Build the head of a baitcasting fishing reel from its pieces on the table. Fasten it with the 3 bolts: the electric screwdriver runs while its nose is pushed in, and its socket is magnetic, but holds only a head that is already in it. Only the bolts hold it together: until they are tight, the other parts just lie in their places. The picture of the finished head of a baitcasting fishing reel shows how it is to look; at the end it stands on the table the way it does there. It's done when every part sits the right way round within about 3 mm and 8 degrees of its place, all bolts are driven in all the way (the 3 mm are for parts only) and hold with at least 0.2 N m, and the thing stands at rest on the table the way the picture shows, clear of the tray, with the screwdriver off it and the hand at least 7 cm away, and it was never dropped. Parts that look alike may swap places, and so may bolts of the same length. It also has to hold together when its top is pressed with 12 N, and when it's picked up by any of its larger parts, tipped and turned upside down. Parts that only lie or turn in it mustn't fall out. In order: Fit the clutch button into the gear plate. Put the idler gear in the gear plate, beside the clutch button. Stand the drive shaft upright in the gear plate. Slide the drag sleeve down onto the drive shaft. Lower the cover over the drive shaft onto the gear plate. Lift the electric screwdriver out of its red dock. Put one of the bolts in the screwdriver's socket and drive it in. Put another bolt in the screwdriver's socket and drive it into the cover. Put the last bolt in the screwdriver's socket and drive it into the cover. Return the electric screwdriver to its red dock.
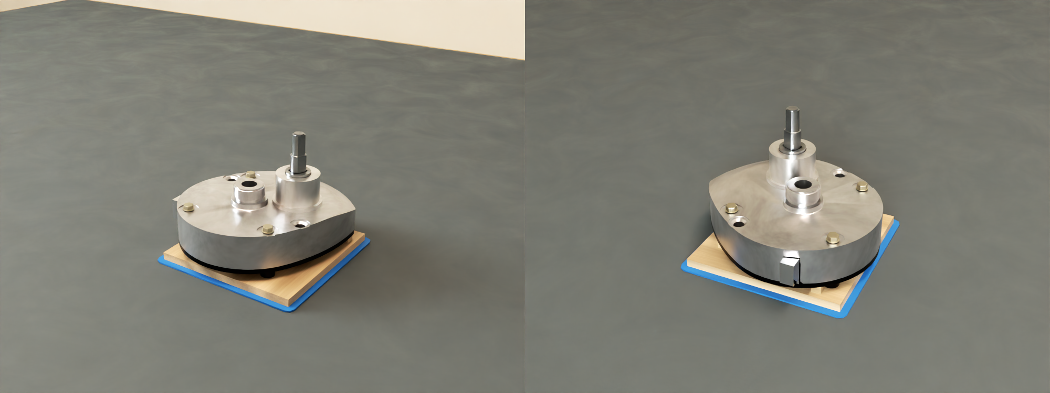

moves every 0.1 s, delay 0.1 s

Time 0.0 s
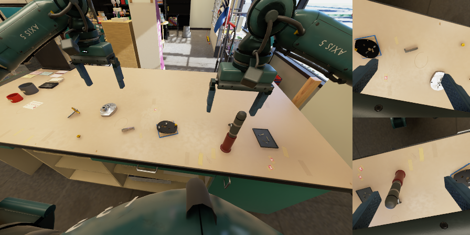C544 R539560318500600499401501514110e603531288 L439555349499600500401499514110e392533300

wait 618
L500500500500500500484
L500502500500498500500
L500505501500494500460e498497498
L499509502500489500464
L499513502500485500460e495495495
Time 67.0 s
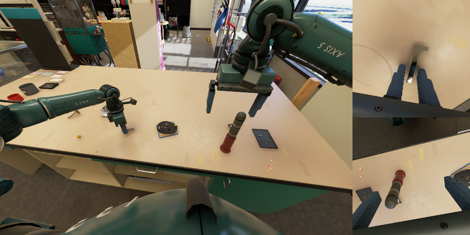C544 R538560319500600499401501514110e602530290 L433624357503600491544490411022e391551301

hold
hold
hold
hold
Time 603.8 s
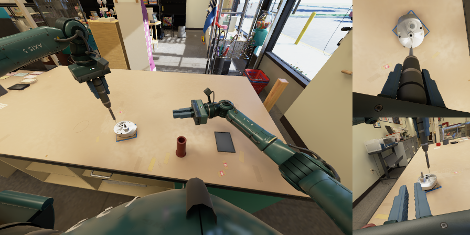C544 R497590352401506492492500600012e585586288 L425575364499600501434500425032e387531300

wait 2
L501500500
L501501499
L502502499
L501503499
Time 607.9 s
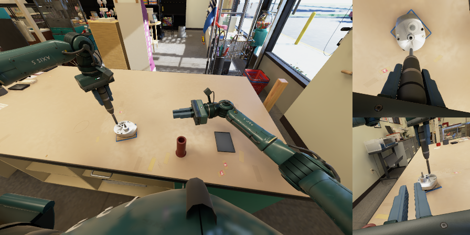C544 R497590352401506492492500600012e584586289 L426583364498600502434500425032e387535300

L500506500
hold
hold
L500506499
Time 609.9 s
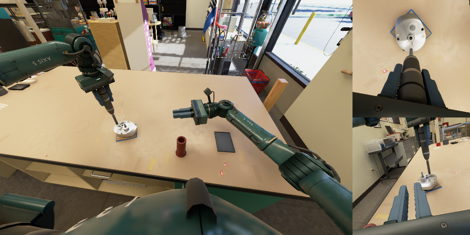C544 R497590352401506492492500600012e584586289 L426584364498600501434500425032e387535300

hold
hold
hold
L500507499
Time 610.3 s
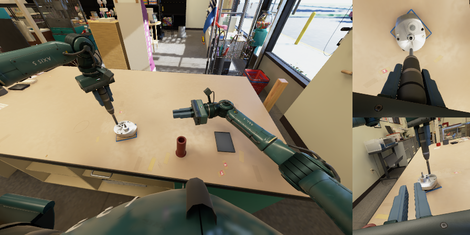C544 R497590352401506492492500600012e584586289 L426584364498600501434500425032e387535300

hold
hold
hold
hold
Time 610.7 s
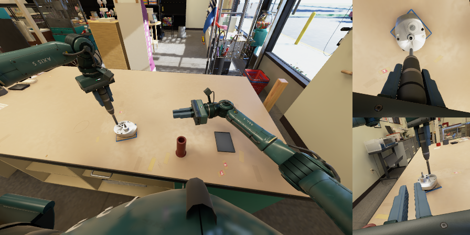C544 R497590352401506492492500600012e584586289 L426584364498600502434500425032e386535300

hold
hold
hold
hold
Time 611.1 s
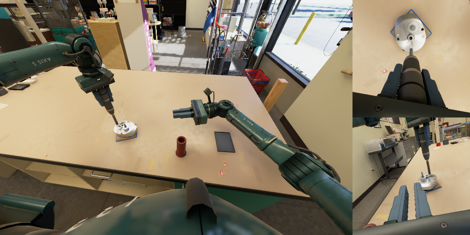C544 R497590352401506492492500600012e584586289 L426584364498600502434500425032e386535300

L500507500
hold
hold
hold
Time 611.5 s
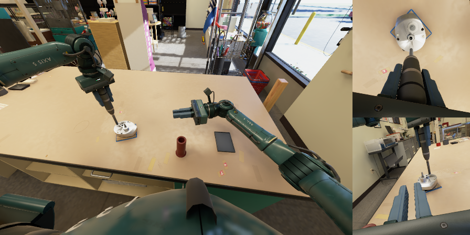C544 R497590352401506492492500600012e584586289 L425584364498600501434500425032e386535300

hold
hold
hold
L500507499
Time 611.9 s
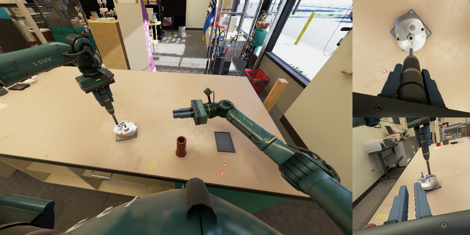C544 R497590352401506492492500600012e584586289 L425584364498600501434500425032e387535300

hold
hold
hold
hold
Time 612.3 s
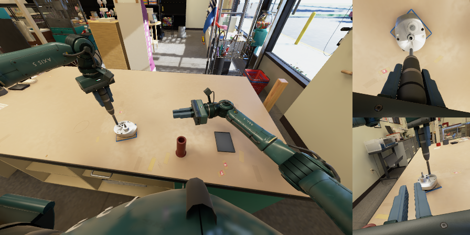C544 R497590352401506492492500600012e584586289 L425584364498600502434500425032e386535300

hold
hold
hold
L500507499
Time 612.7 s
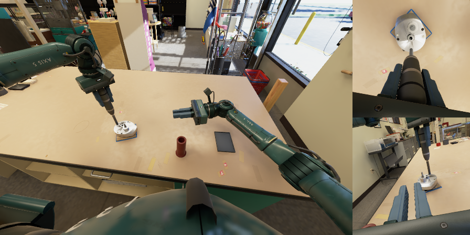C544 R497590352401506492492500600012e584586289 L425585364498600502434500425032e386535300

hold
hold
hold
hold
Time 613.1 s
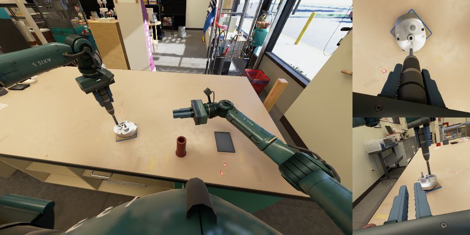C544 R497590352401506492492500600012e584586289 L425585364498600502435500424032e386535300

hold
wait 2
Le506560506
hold
hold
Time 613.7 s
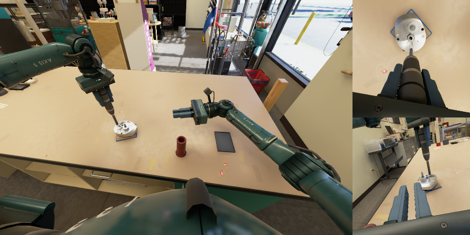C544 R497590352401506492492500600012e585587289 L426584364497600502433499425032e387539301

hold
hold
hold
hold
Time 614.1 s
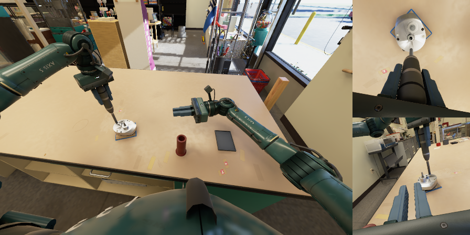C544 R496586346401506490490500599012e585583285 L424580357498600502436501423032e388545294

hold
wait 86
L500506500
L500505500
L500502500
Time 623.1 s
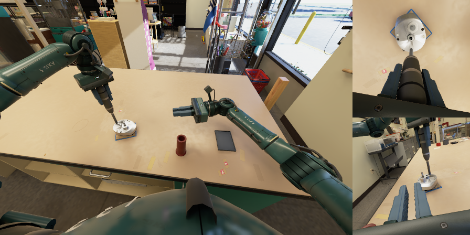C544 R496586346401506490490500599012e585583285 L424580357498600502436500423032e388545294

L501498500
L502493499
L506489497
L512481494e502489503
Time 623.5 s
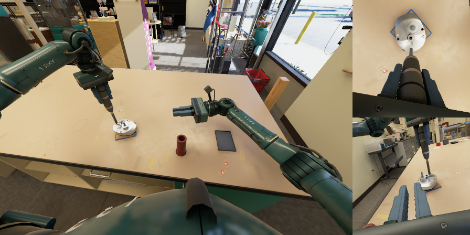C544 R496586346401506490490501599012e585583285 L425579357498600501436500423032e388545294

L519477491e503483504
L526478488e505481505
Re500501500 L534479485499499500500e507478506
L539481483e509475507
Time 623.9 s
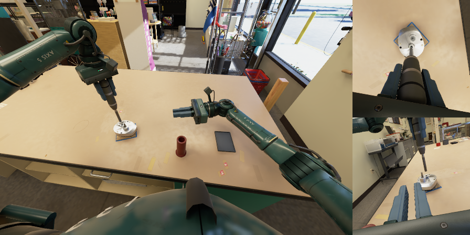C544 R497589352401506492492500600012e585586288 L435573359499600501434500425032e390542303

L542482482
L544483482500499499500e515479509
L542487481
L541487481e518485511
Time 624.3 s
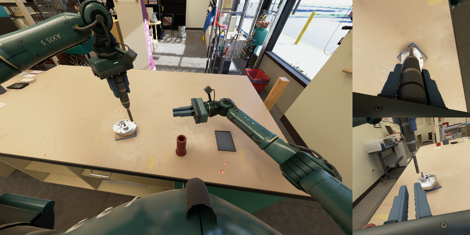C544 R496587346401506490490500599012e585583285 L452563345499600500437499422032e395530300

L543489481500499499500
L544493481
L543495482499499500500
L543495482
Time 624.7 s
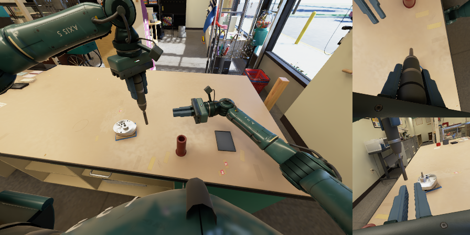C544 R496587346401506490490500599012e585583285 L471560337499600500438500422032e404525305

L543496482
L543498482500499499500e530491510
L541501482
L538504483
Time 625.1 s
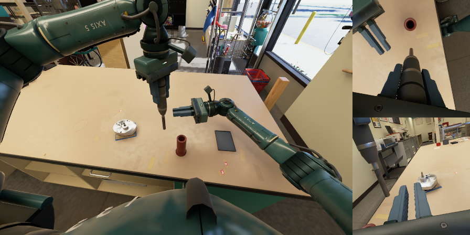C544 R496586346401506490490500599012e585583285 L490558330499600500439500421032e418521311

L533505485
L526506489499499500500
L518506493
L510505497
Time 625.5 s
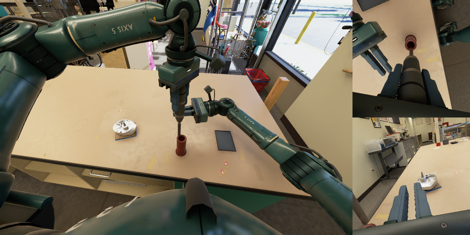C544 R496586346401506490490500599012e585583285 L503561324499600499440499420032e429520314

L504502498
L501500499
hold
hold
hold
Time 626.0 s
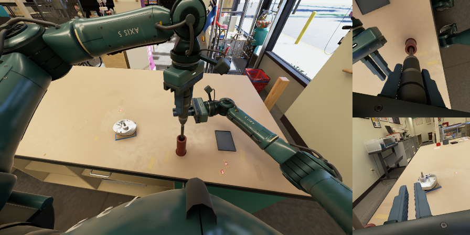C544 R496586346401506490490500599012e585583285 L505562323500600499440499420032e432521315

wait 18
L500501500
L499503501
L499509501
L499516501
L500523501
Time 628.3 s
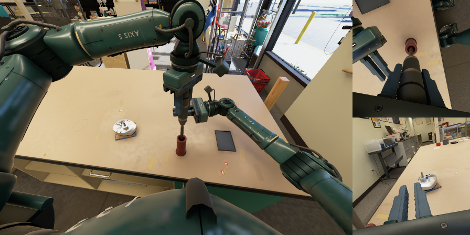C544 R496586346401506490490500599012e585583285 L505564324500600499440499420032e431522315

L500527501
L500527500
L500525500
L500520500
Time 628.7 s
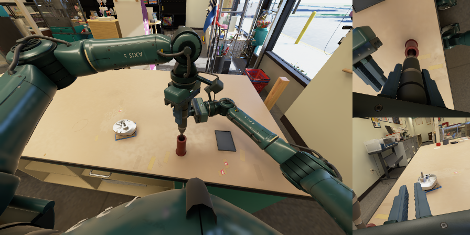C544 R496586346401506490490500599012e585583285 L504575324499600499440499420032e430528316

L500513500
L500507500
hold
hold
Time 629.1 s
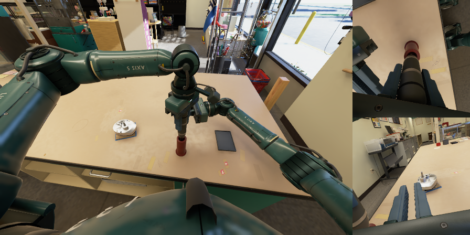C544 R496586346401506490490500599012e585583285 L504582324500600499440499420032e430531317

hold
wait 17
L500500499
L500502498
L500504498
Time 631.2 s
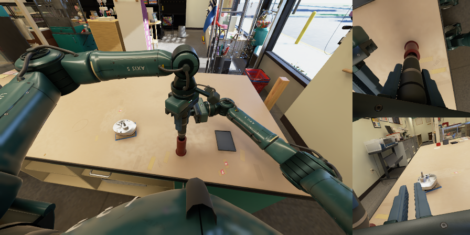C544 R496586346401506490490500599012e585583285 L505582324500600499440499420032e430531317

L500504499
L499504499
L499505500
L500506500
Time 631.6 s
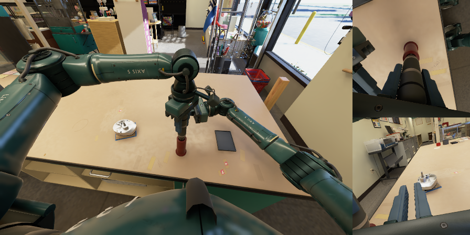C544 R496586346401506490490500599012e585583285 L504584323499600499440499420032e430532317

L500505499
L500504499
L500499500500500500500
hold
